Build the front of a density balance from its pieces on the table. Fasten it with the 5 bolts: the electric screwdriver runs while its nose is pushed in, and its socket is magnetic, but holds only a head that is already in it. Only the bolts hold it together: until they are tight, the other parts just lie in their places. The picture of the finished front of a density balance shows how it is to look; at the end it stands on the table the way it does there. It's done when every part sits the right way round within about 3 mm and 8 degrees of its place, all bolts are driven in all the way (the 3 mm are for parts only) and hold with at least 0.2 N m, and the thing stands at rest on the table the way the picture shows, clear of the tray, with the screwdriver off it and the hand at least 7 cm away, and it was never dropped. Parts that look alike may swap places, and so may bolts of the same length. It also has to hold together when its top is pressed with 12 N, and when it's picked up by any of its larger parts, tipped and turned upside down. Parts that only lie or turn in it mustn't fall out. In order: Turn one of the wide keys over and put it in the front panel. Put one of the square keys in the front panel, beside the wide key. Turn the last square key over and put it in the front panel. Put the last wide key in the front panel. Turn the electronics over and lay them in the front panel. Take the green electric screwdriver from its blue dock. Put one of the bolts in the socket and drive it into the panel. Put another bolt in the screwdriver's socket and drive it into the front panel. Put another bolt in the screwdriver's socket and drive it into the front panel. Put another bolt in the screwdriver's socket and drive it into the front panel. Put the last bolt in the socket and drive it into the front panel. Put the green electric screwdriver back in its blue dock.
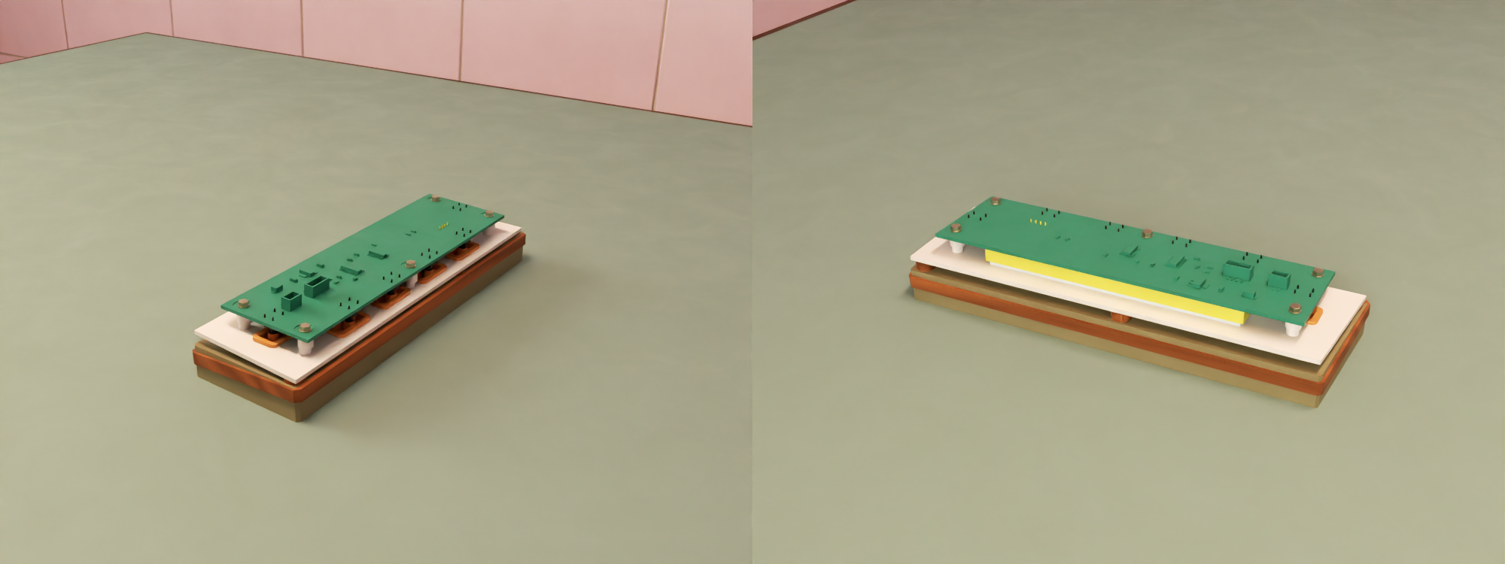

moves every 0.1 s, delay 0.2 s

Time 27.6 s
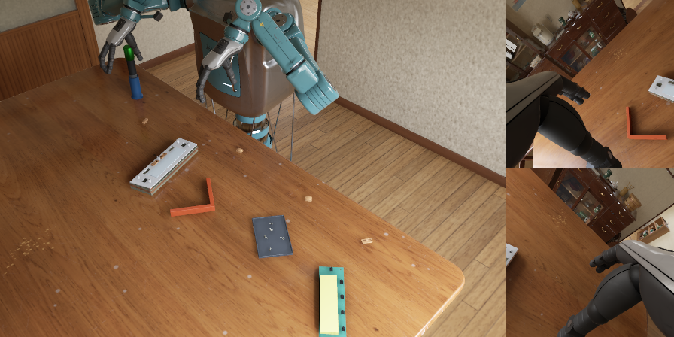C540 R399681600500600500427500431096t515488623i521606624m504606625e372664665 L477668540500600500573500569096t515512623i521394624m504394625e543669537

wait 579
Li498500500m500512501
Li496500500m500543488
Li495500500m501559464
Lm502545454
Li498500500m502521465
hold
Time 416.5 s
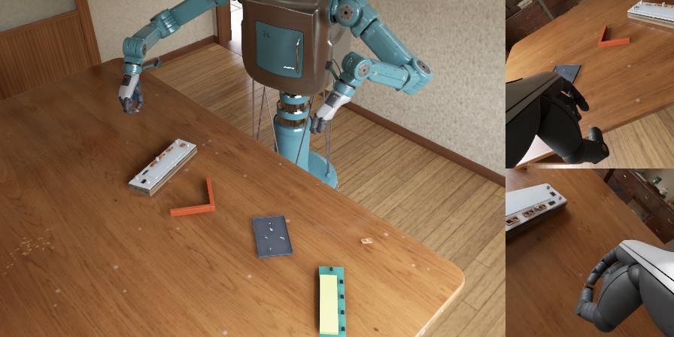C540 R395738618512599501453506412001t518534606i519556607m506545563e414696710 L554720565492598520562489577018t517476607i517430607m506456574e632696608

L511505496
hold
Rt500504498i501496498
Rt500503500
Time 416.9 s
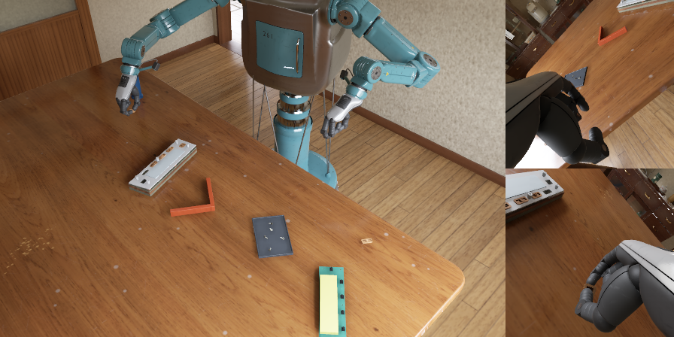C540 R392739619509600504452508412000t518535606i519555608m506545563e414695709 L563723562499600500573500568018t517476607i517430607m506456574e638697617

hold
Ri501496498
hold
Rt500503499
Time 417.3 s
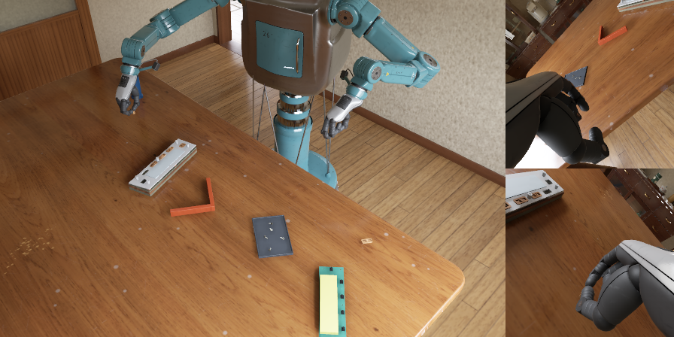C540 R392739619509600504452508412000t518537605i519554608m506545563e414695709 L563723562500600500573500569018t517476607i517430607m506456574e638697617

hold
B503504500
B510511500
B518520500
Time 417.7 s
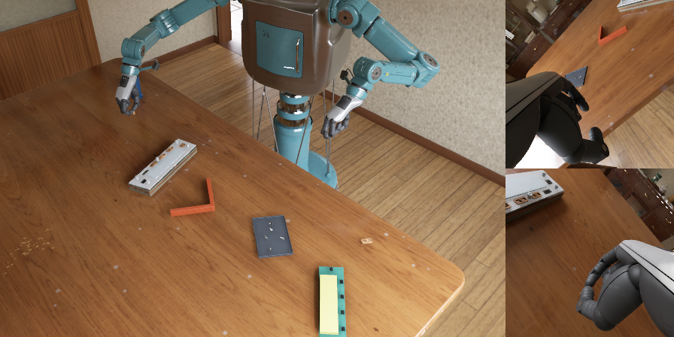C540 R392739619509600504452507412000t518537606i520554608m506545563e414695709 L563723562500600500573500569018t517476607i517430607m506456574e638697617

B525528500
B531534500
B536539500
B540544500
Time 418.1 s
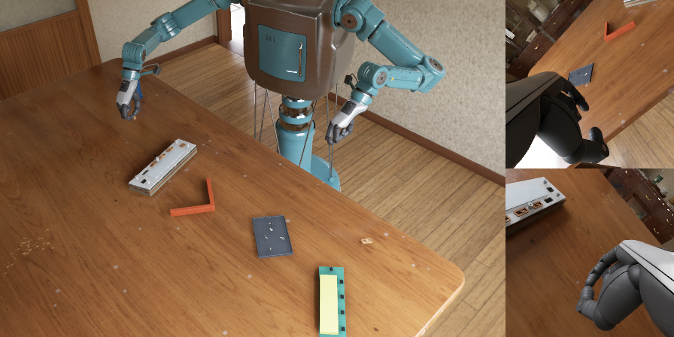C540 R395739611509600504452507412000t518537606i520554608m506545563e417695699 L566723554500600500573500569018t517476607i517430607m506456574e641697606

B542547500
B543548500
B543548500
B541546500
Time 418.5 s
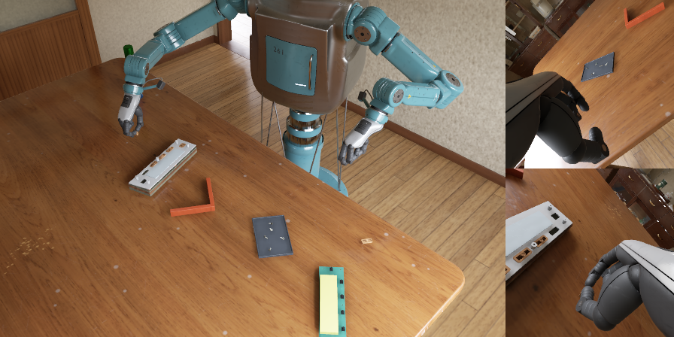C540 R403739584509600504452507412000t518537606i520554608m506545563e424695674 L573723527500600500573500569018t517476607i517430607m506456574e648697582

B538542500
B534537500
B528531500
B522524500
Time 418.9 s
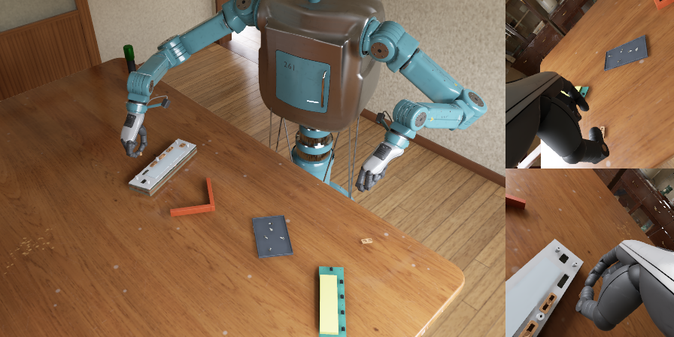C540 R410739557509600504452508412000t518537606i520554608m506545563e431695648 L581724500500600500573500569018t517476607i517430607m506456574e656697555

B515517500
Rt500504498 B507508500
hold
hold
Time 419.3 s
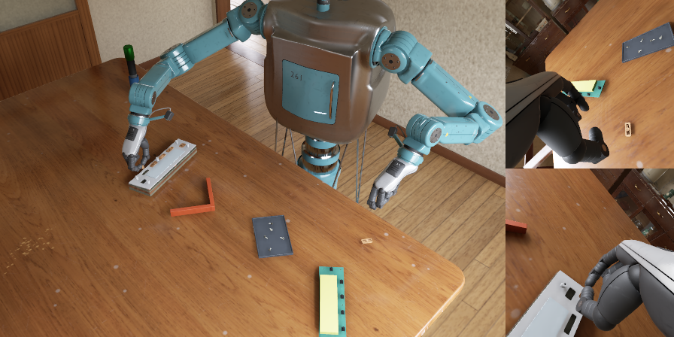C540 R414739542509600504452508412000t518537606i520554608m506545563e435695633 L585724485500600500573500569018t517476607i517430607m506456574e660697540

hold
hold
hold
hold
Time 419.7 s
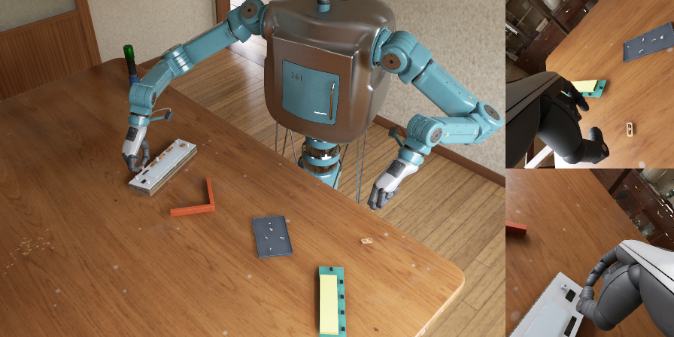C540 R414739542509600504452507412000t518537606i520554608m506545563e436695633 L585723485500600500573500569018t517476607i517430607m506456574e660697540

hold
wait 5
Ri500496498
hold
hold
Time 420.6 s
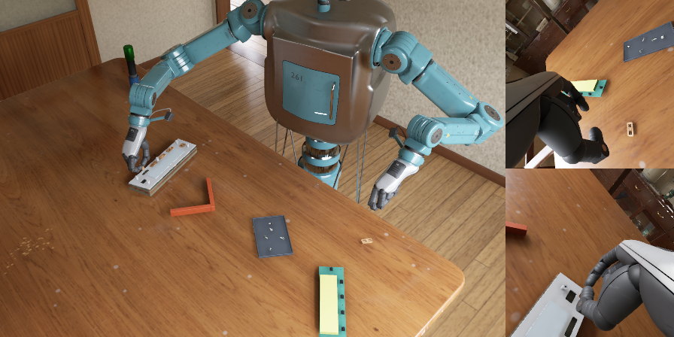C540 R415739542509600504452507412000t518537606i520554608m506545563e436695632 L585723485500600500573500569018t517476607i517430607m506456574e660697540

hold
hold
hold
hold
hold
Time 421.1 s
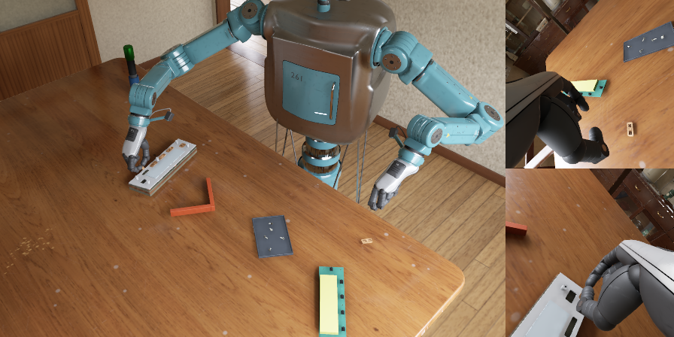C540 R415739542509600504452507412000t518538605i519554608m506545563e436695632 L585723485500600500573500569018t517476607i517430607m506456574e660697540

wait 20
R500501500
R498505500
R497510500
R497514499
R498516499
R499514499
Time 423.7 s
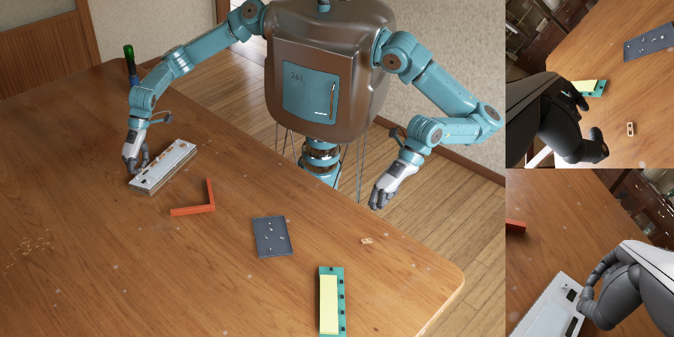C540 R414742542509600504452508412000t518538605i519554608m506545563e436696632 L585723485500600500573500569018t517476607i517430607m506456574e660697540

R500511500
Rt501503499
R500502500
hold
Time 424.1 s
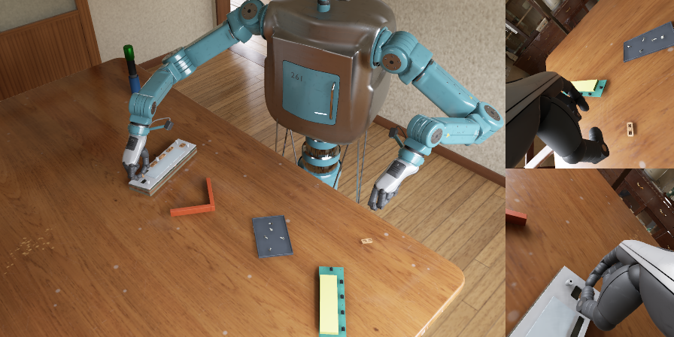C540 R413747542509600504452508412000t518538605i519554608m506545563e437698632 L585723485500600500573500569018t517476607i517430607m506456574e660697540

R500500500i501495497
Rt500504498
hold
Ri501496498
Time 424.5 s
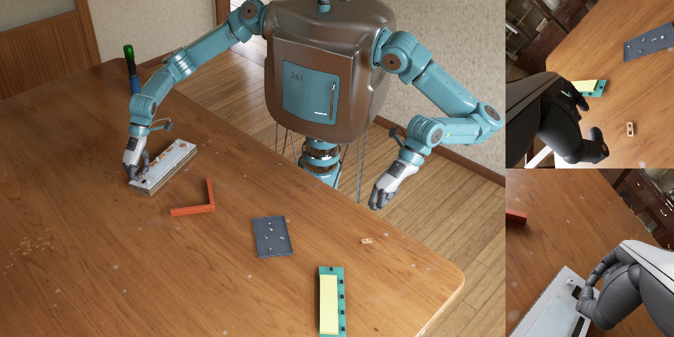C540 R413747542509600504452507412000t519538606i519553608m506545563e437698632 L585723485500600500573500569018t517476607i517430607m506456574e660697540

hold
hold
hold
hold
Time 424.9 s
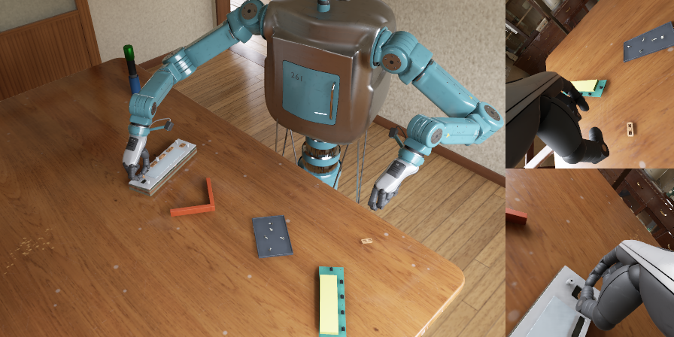C540 R413747542509600504452507412000t519538606i519553608m506545563e437698632 L585723485500600500573500569018t517476607i517430607m506456574e660697540

hold
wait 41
R500500500499499501500
R500501499498496503500
R500502498497492505500
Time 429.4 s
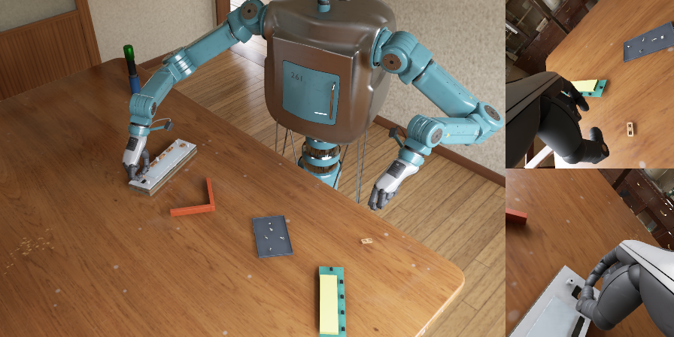C540 R413747542509600504452507412000t519538606i519553608m506545563e437698632 L585723485500600500573500569018t517476607i517430607m506456574e660697540

R500503498496489507500
R501503498495488509500
R501504498495488509500
R500504497495489508500
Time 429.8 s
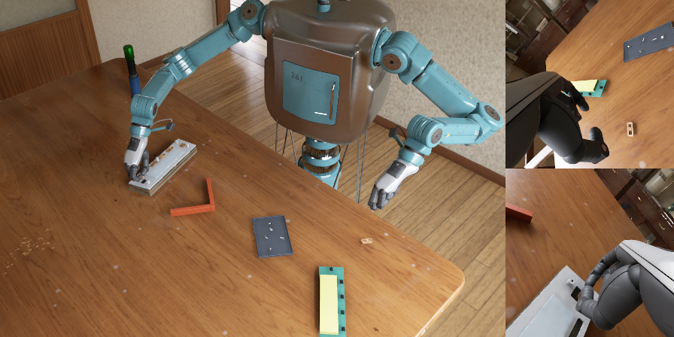C540 R413748541501600500461501408000t519538606i519553608m506545563e437699634 L585723485500600500573500569018t517476607i517430607m506456574e660697540

R501504498496491506500
R501504499498494505500
R500505500499497503500t500503499
R500505500
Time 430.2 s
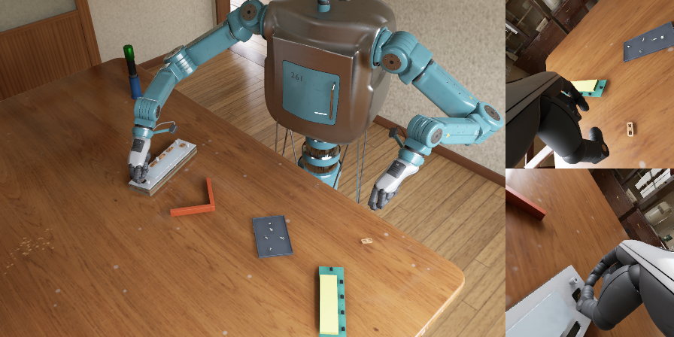C540 R413750540490599492477490403000t519538605i519553608m506545563e438699637 L585723485500600500573500569018t517476607i517430607m506456574e660697540

Rt500502500
hold
hold
hold
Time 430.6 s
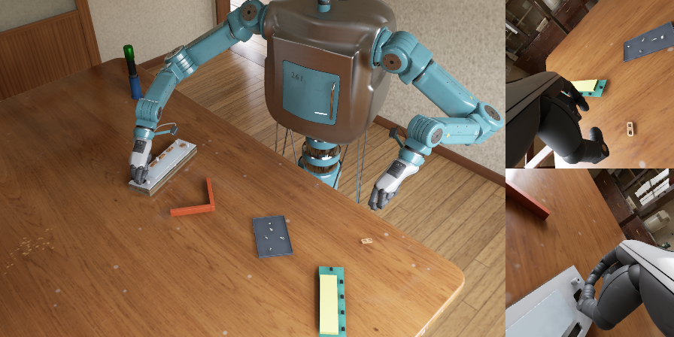C540 R413750539488599491480488403000t518539604i519553609m506545563e438700637 L586723485500600500573500569018t517476607i517430607m506456574e660697540

hold
Rt500501501
hold
Ri501495496
R499504501
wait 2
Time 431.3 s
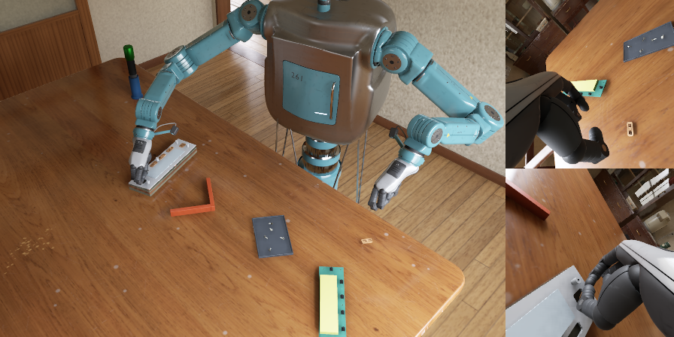C540 R413750539488599491480488403000t519539604i519553609m506545563e438700637 L586723485500600500573500569018t517476607i517430607m506456574e660697540

hold
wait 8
Ri501494496
Rt500500502
hold
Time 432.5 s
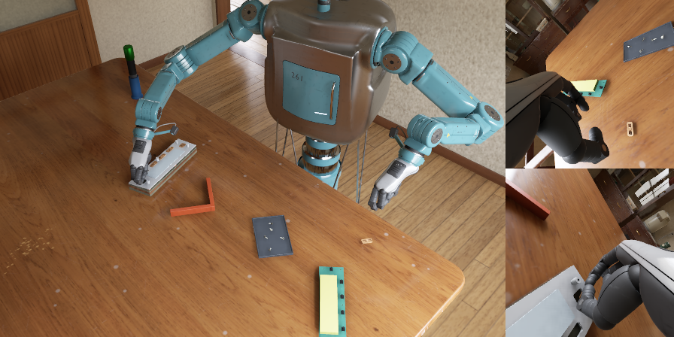C540 R413750539488599491480488403000t519539604i519553608m506545563e438700637 L586723485500600500573500569018t517476607i517430607m506456574e660697540

hold
hold
hold
hold
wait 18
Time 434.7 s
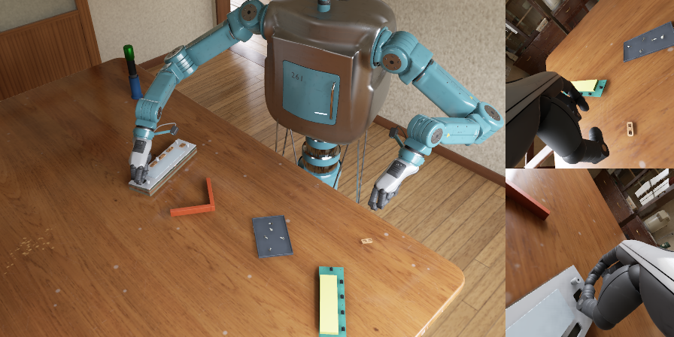C540 R413750539488599491480488403000t519539604i520553609m506545563e438700637 L586723485500600500573500569018t517476607i517430607m506456574e660697540

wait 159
R499503501
R499501501
R500500500
R500498500
R500496500
R500495500t500502500
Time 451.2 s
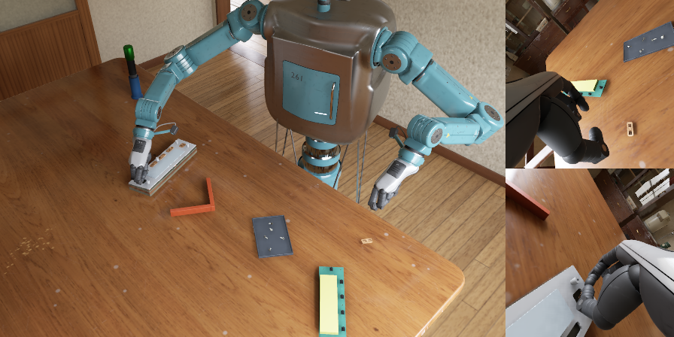C540 R413750539488599491480489403000t519539605i520553609m506545563e438700637 L585723485500600500573500569018t517476607i517430607m506456574e660697540

R500495500
R500494499t500505497i500498499
R500495499
hold
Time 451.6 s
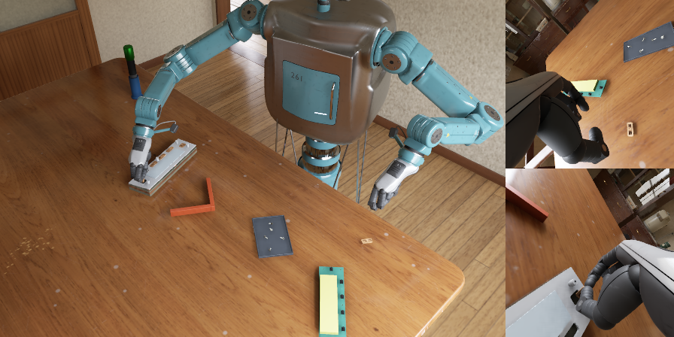C540 R413748539488599491480489403000t519538607i520550606m506545563e437699637 L585723485500600500573500569018t517476607i517430607m506456574e660697540

hold
hold
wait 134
R500500500501502498500
R500501500503503495500
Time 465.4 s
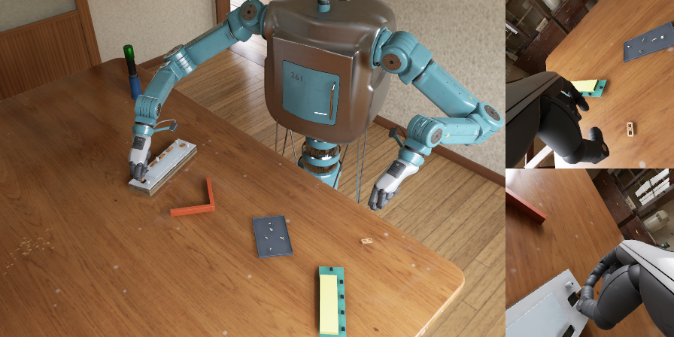C540 R413747539488599491480489403000t518538606i520550606m506545563e437699637 L585723485500600500573500569018t517476607i517430607m506456574e660697540

R499500500505504493500
R499501501506506492500
R500500501506507490500
R500500501507507490500
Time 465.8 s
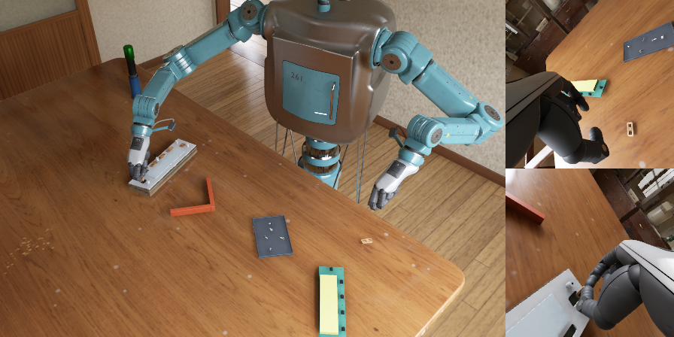C540 R413747539494600496476494403000t518538606i520550606m506545563e437698635 L585723485500600500573500569018t517476607i517430607m506456574e660697540

R499500501507507490500
R500502501507506490500
R499502501506506490500
R499502501506506491500
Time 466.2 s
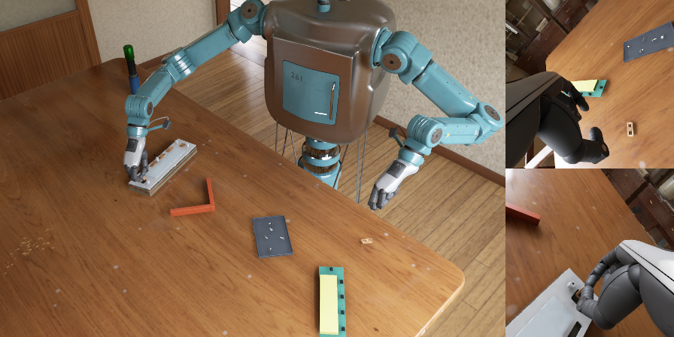C540 R414747540508599506466508406000t518538606i520550606m506545563e437697629 L585723485500600500573500569018t517476607i517430607m506456574e660697540

R500502501505506493500
R500501501504504495500
R500501502503503496500
R500501501502502497500
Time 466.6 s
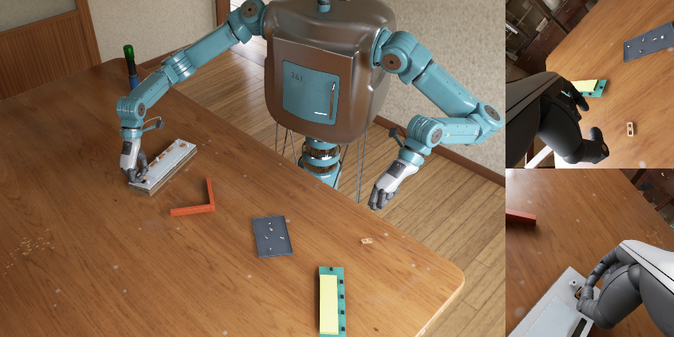C540 R414748541522597513460521411000t518538606i520550606m506545563e438696624 L585723485500600500573500569018t517476607i517430607m506456574e660697540

hold
hold
hold
hold
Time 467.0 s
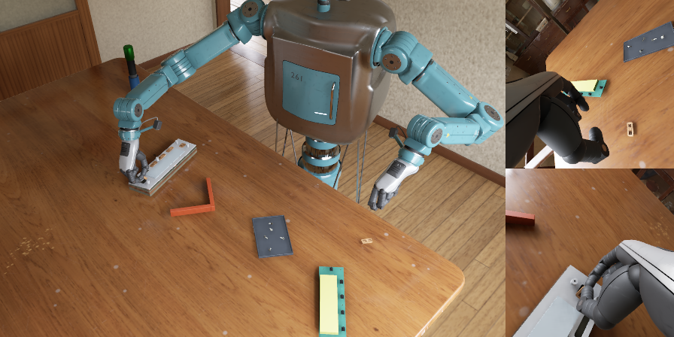C540 R414748541527595515458526413000t518538606i520550606m506545563e438696622 L585723485500600500573500569018t517476607i517430607m506456574e660697540

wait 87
R500501500
R500502500
R500503500t500504498
hold
R500502500
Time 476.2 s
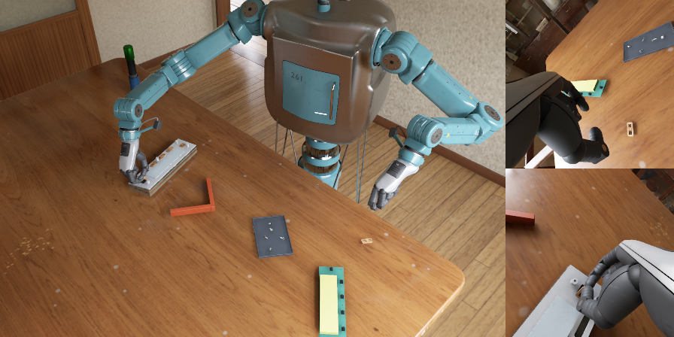C540 R414749541527595515458526413000t518538606i520550606m506545563e438696622 L585723485500600500573500569018t517476607i517430607m506456574e660697540

hold
R500501499
Ri500497499
R499501499
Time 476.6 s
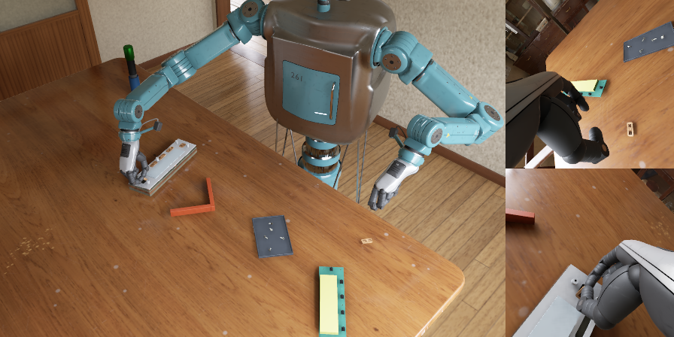C540 R414750541527595515458525413000t518538606i520551607m506545563e438696622 L585723485500600500573500569018t517476607i517430607m506456574e660697540

R499501499
R499501499
R500501498
R500502498
